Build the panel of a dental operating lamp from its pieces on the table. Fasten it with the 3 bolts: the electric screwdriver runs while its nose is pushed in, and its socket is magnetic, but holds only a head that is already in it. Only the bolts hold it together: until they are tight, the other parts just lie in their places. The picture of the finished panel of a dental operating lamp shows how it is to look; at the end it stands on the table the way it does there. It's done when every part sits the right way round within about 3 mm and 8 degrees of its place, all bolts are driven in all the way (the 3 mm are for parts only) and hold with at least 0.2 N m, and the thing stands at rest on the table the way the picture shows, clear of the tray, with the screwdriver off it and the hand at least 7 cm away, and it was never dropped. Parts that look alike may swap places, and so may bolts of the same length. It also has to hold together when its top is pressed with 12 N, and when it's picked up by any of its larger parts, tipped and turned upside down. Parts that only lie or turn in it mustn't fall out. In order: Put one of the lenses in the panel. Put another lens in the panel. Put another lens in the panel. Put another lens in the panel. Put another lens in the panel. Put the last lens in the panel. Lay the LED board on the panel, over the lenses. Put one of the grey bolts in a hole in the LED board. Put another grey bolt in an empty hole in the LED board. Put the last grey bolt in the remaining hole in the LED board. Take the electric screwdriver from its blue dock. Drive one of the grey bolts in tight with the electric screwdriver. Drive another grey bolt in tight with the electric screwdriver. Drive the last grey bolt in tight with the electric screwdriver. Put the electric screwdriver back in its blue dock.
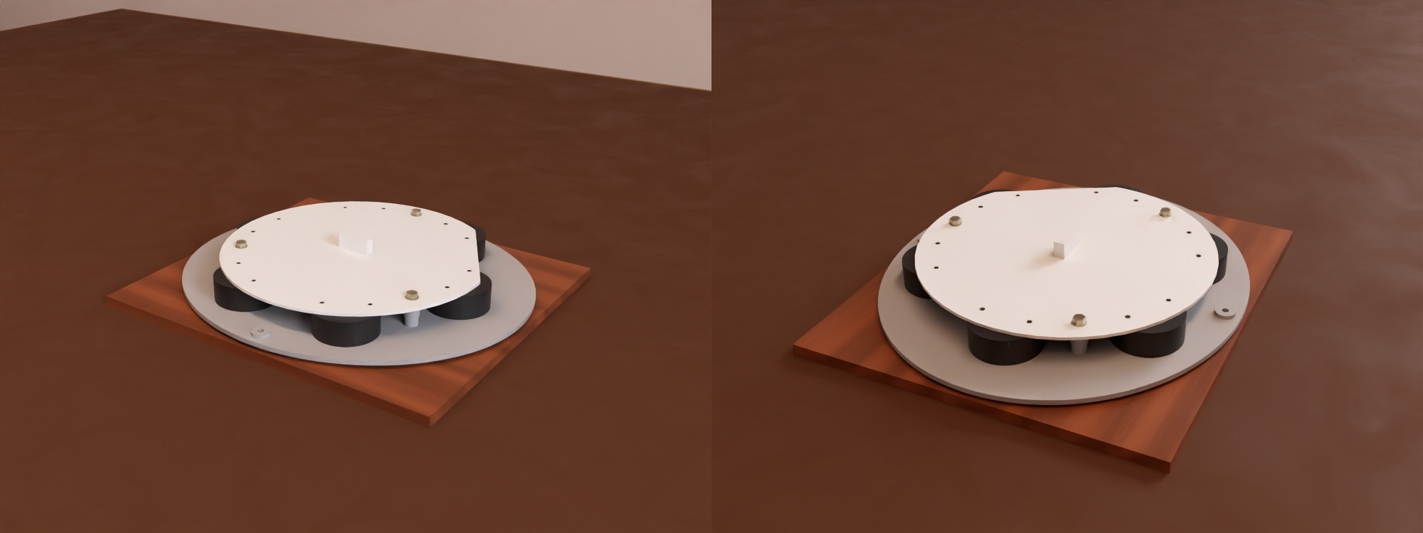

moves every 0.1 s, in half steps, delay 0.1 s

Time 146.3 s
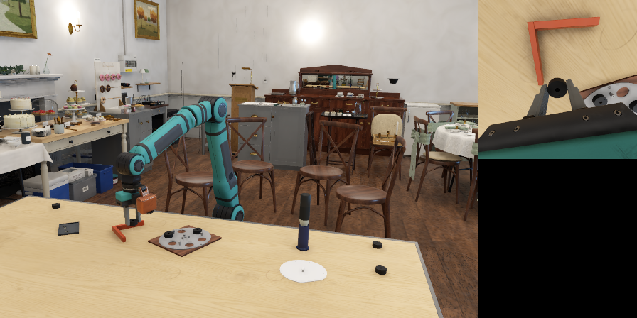C513 R404657622500600500572500569035

R629498451498486499500
R630502450499486497500
R627510450
R621520452499492497500
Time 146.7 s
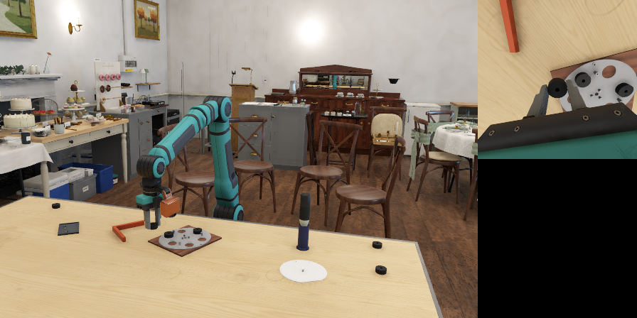C513 R428657612501600500566500575035

R599532460
R571544470
R541544483
R519538494
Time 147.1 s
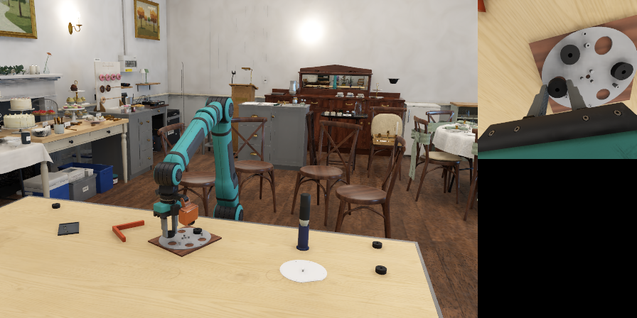C513 R441663607501600500564499576035

R507522499
R502510501
hold
hold
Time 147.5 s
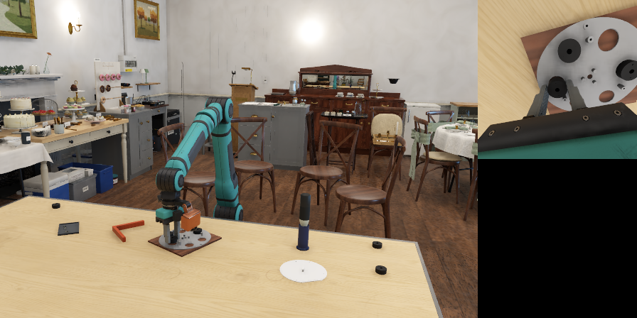C513 R442667606502600499564499576035

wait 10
R501498503499498502500
R501500503
R501504503
R501504503500500500500
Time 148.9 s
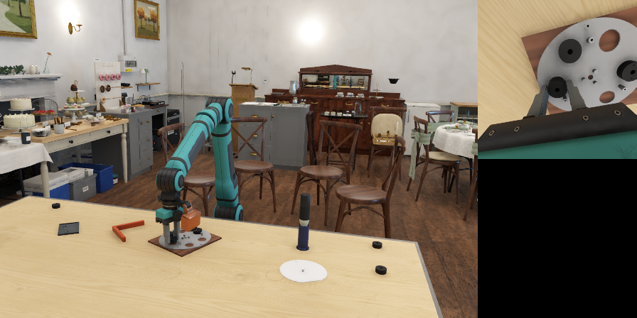C513 R442667606501600499564500577035

R502504501
R502502501
hold
R503500504
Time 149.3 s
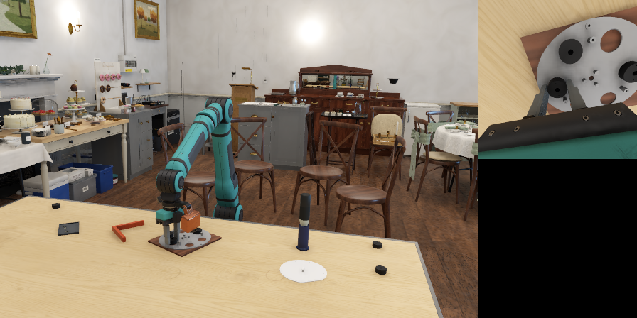C513 R442668606501600499564500577035

hold
R500498504
R499498502
hold
